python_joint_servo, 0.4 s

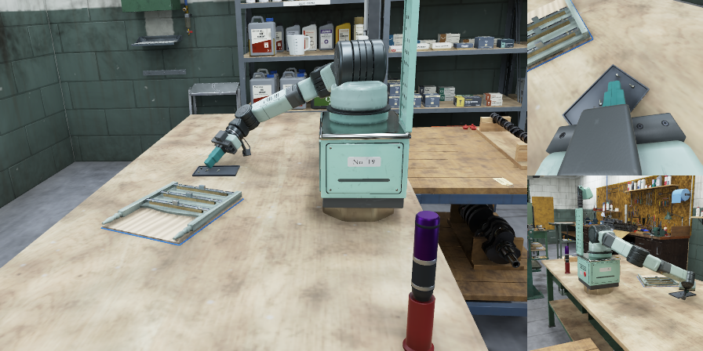R joints 83 102 68 72 -31 50 -95, 482 -310 789, 53 63 -56, 76 -64 0, 0. Camera 81 1213 1284, 13 -93 -33, -99 -12 -5
arm.servo_j([1.453, 1.780, 1.190, 1.265, -0.537, 0.876, -1.651])
arm.gripper.move(0.000)

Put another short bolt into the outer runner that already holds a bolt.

arm.servo_j([1.447, 1.789, 1.189, 1.254, -0.538, 0.875, -1.657])
